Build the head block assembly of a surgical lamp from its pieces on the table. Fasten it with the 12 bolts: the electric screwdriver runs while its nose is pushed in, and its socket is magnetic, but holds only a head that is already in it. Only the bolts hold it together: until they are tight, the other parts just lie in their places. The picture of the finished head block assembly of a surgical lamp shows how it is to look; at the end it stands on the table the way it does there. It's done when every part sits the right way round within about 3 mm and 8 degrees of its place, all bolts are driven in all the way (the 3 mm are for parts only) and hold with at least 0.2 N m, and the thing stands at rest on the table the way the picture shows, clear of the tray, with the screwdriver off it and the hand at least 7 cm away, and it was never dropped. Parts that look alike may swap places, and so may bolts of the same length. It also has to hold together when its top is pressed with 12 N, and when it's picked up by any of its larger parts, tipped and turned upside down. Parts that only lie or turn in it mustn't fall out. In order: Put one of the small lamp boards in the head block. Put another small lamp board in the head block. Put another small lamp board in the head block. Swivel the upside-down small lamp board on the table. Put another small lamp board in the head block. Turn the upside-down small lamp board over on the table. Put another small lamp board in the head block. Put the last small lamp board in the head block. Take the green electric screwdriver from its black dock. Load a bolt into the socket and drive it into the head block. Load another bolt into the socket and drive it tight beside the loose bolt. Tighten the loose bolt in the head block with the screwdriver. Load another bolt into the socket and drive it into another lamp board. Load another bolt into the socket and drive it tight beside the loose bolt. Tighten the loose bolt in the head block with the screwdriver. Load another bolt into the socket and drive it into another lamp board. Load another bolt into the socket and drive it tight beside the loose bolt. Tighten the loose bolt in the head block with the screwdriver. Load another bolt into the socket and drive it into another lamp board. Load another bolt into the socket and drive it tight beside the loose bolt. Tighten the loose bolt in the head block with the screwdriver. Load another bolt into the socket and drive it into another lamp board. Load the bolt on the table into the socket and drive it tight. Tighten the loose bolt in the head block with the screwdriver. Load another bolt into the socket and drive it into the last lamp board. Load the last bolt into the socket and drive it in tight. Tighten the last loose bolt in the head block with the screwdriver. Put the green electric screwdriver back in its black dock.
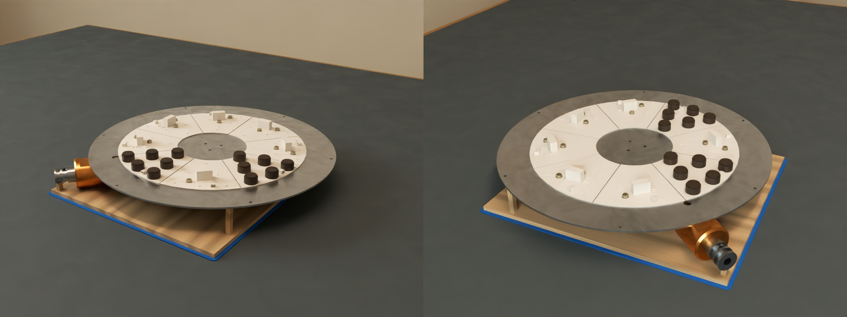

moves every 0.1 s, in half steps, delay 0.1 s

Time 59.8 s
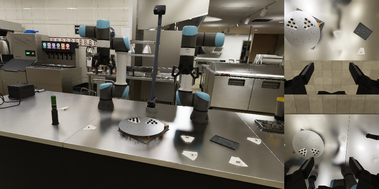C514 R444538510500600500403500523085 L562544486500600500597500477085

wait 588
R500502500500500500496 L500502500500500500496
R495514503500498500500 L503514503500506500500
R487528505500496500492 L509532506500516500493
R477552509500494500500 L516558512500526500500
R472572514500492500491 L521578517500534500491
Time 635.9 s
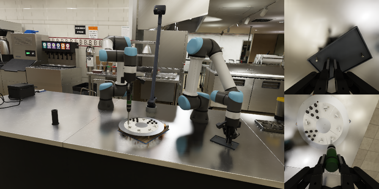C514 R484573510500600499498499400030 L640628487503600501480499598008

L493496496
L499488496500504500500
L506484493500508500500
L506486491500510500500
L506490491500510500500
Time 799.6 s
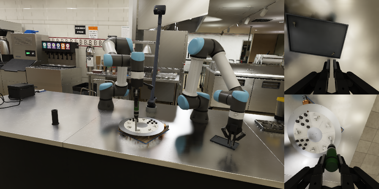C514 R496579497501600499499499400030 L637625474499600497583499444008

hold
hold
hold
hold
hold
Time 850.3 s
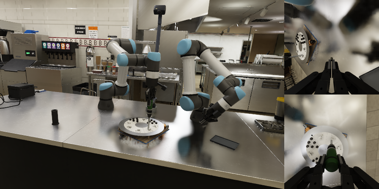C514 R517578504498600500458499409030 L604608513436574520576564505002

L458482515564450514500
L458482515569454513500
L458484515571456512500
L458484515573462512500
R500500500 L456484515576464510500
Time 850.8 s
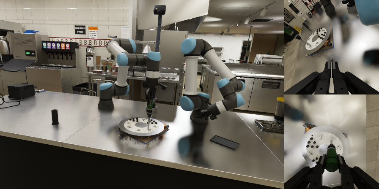C514 R517578504498600500458499409030 L592603517419551527553545572002

L451484516572470508500
L445484519568476509500
L447490519546484506500
L455496517520492502500
L469500510
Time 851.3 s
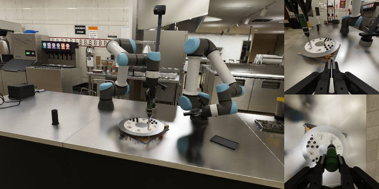C514 R517578504498600500458499409030 L577600522409529531532500595002

L483500504
L491500502500500502500
hold
hold
hold
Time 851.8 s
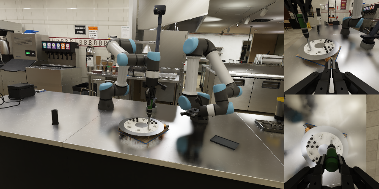C514 R517578504498600500458499409030 L575600523409529530532500595002

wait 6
R500494500
R500478500
R511458505
R532444513
R554446522
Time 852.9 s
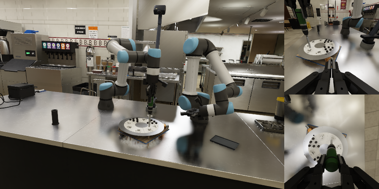C514 R519572505499600500458499409030 L575600523409529530532500595002

R573452530
R581460532
R584460535
R583460535
R583458535
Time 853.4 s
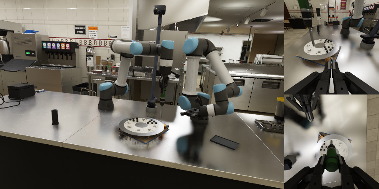C514 R540560514498600500458499409030 L575600523409529531532500595002

R583458535
R584460537
R583466535
R580472526
R567482511
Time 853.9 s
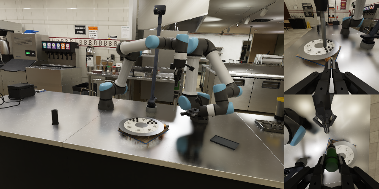C514 R564549524498600499458499409030 L575600523409529531532500595002

R553494499
R534504493
R520504494
R513500497
hold
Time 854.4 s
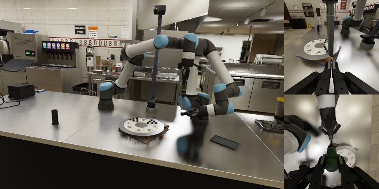C514 R573548523498600500458499409030 L575600523409529530532500595002

R500500498
hold
hold
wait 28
R498502502
R492510507
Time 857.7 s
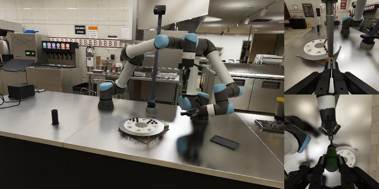C514 R573549523498600500458499409030 L575600523409529530532500595002

R490514508
R493514505
R500510502
R504504499
R504502501
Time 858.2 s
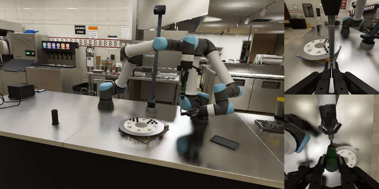C514 R572552524498600500458499409030 L575600523409529530532500595002

R501502504
R497500505 L500498500
R494500501
R495500497
R499500494
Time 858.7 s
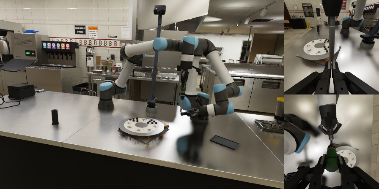C514 R572552525499600499458498409030 L575600523409529531532500595002

R503500497
R504500501
R503500505
R499500504
R498500500500490498500
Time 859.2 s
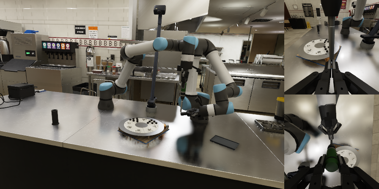C514 R572552524498600500458499409030 L575600523409529531532500595002

R498502498502464498500
R503502497502438500500
R502502498500416500500
R502502498500404500500
R502502500500398498500
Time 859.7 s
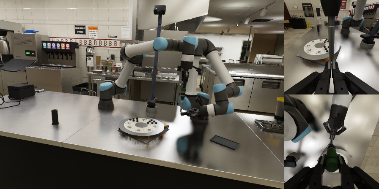C514 R572552524498600500499500400030 L575600523409529530532500595002

R502502500500402498500
R500502500500414498500
R500502500500446498500
R500504500500506498500
R502504500500556500500
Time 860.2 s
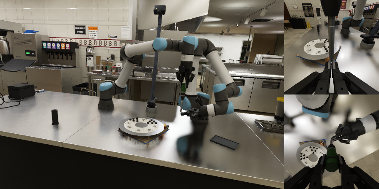C514 R572552524499600499570500429030 L575600523409529530532500595002

R502504500500582500500
R502502500500588498500
R500502500500580498500
R502502500500558498500
R500502500500530498500
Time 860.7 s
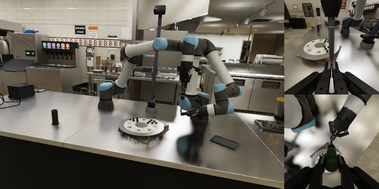C514 R572553524498600499512500401030 L575600523409529531532500595001

hold
hold
hold
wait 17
L500500500500500500514
L500500500500500500503
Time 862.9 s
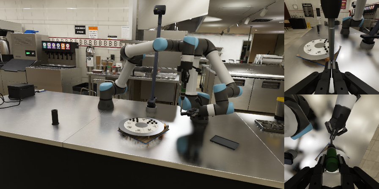C514 R572553524499600500499500400030 L575600523409529530532500595007

hold
R487496503 L513496497
R469494501 L531490490
R447502488 L553482481
R429518470 L573474475
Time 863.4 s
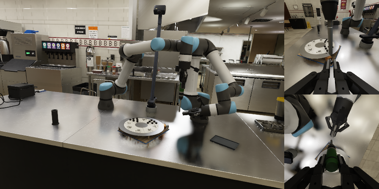C514 R566553523499600500499500400030 L581598521409529530532501595008

R417530459 L584464471
R415534457 L586458470
R417534457 L580458472
R416532455 L569462476
R416532455 L553472481
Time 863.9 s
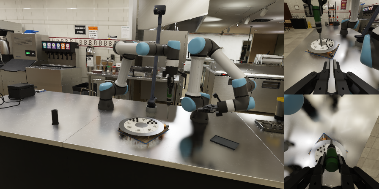C514 R546562513500600500499500400030 L601588514409529530531501595008

R416532455 L538482486
R417532457 L522490493
R423528460 L513494497
R437524470 L507498497
R456516478
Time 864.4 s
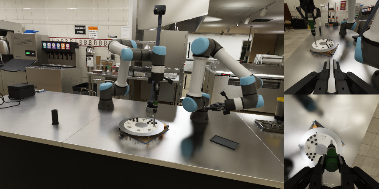C514 R522571501500600500499500400030 L609584512409529530532500595008

R472506486
R484502490
R493500496
hold
hold
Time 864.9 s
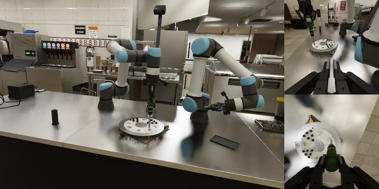C514 R518572498499600500499500400030 L609584512409529531532500595008

hold
hold
hold
hold
hold
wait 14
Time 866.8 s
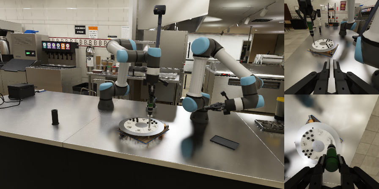C514 R518572498499600500499500400030 L609584512409529531532500595008

hold
hold
hold
hold
hold
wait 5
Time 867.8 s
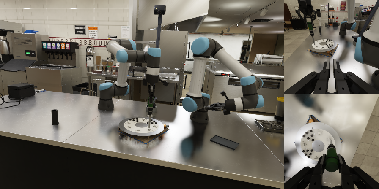C514 R518572498499600500499500400030 L609584512409529531532500595008

hold
hold
hold
hold
hold
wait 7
